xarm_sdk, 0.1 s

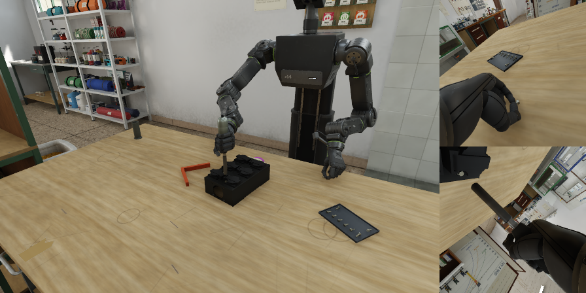R 752 -51 219, 96 -25 -10, 24 96 -16, 0, tips 31 55 85, 16 28 62, 5 26 63, -7 22 60, -18 23 59. L 410 228 22, 22 -26 -94, -77 -64 0, 0, tips 15 -34 90, 16 -46 91, 5 -37 56, -9 -35 50, -18 -34 46. Base. Camera 1338 426 577, -72 -55 -42, -59 81 -5
right.set_servo_cartesian([751.5, -51.3, 218.8, -121.3, 79.1, -135.7])
right.set_gripper_position(0)
right.move_thumb(30.7, 55.0, 85.4)
right.move_index(16.2, 28.0, 62.5)
right.move_middle(4.6, 26.2, 62.7)
right.move_ring(-7.1, 22.4, 59.8)
right.move_little(-17.6, 22.6, 59.1)
left.set_servo_cartesian([409.9, 227.6, 21.8, -179.9, -20.0, -50.3])
left.set_gripper_position(0)
left.move_thumb(15.0, -33.8, 89.6)
left.move_index(15.7, -45.9, 90.9)
left.move_middle(5.2, -37.1, 56.2)
left.move_ring(-8.5, -35.0, 50.0)
left.move_little(-17.9, -33.9, 46.0)
base.move(0.0, 0.0, 0.0)

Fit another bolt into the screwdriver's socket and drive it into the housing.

right.set_servo_cartesian([751.2, -50.9, 219.6, -122.5, 78.9, -136.8])
right.move_thumb(28.4, 58.9, 84.0)
right.move_index(18.0, 37.0, 45.5)
right.move_middle(4.1, 38.2, 46.7)
right.move_ring(-8.1, 36.5, 41.0)
right.move_little(-17.6, 33.5, 39.0)
left.set_servo_cartesian([373.7, 194.8, 19.3, -180.2, -20.2, -49.7])
left.move_thumb(15.2, -34.8, 89.3)
left.move_index(16.0, -43.9, 89.7)
left.move_middle(5.1, -37.5, 55.9)
left.move_ring(-8.5, -35.0, 49.9)
left.move_little(-17.7, -33.9, 46.2)
base.move(0.0, 0.1, 0.0)
